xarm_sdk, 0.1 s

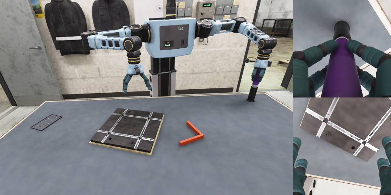R 353 -308 223, 0 0 -100, 1 -100 0, 112, tips 19 -65 131, 19 64 132, -19 64 132, -19 -64 132. L 351 482 157, 0 1 -100, -54 84 1, 11, tips 19 14 129, 19 -14 129, -19 -12 129, -19 12 129. Base. Camera 1088 -427 548, -87 20 -46, 25 97 -5
right.set_servo_cartesian([353.0, -308.2, 223.1, -180.0, 0.2, 0.5])
right.set_gripper_position(850)
right.move_thumb(18.6, -65.1, 131.3)
right.move_index(18.6, 63.6, 131.6)
right.move_middle(-18.6, 64.1, 131.6)
right.move_ring(-18.6, -63.9, 131.6)
left.set_servo_cartesian([351.0, 482.3, 157.3, 179.7, 0.5, -147.1])
left.set_gripper_position(83)
left.move_thumb(18.7, 13.5, 129.2)
left.move_index(18.6, -13.6, 129.0)
left.move_middle(-18.6, -12.0, 129.3)
left.move_ring(-18.6, 12.0, 128.9)
base.move(0.0, 0.0, 0.0)

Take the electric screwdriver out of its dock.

right.set_servo_cartesian([353.2, -308.3, 223.0, -180.0, 0.2, 0.5])
right.move_thumb(18.6, -66.5, 130.8)
right.move_index(18.6, 65.8, 130.8)
right.move_middle(-18.6, 66.3, 130.8)
right.move_ring(-18.6, -66.1, 130.8)
left.set_servo_cartesian([351.2, 482.1, 157.2, 179.7, 0.4, -147.1])
left.set_gripper_position(0)
left.move_thumb(18.1, 2.5, 124.3)
left.move_index(19.6, 4.5, 120.1)
left.move_middle(-17.6, 4.1, 121.3)
left.move_ring(-17.6, -3.9, 120.9)
base.move(-0.1, 0.2, 0.0)
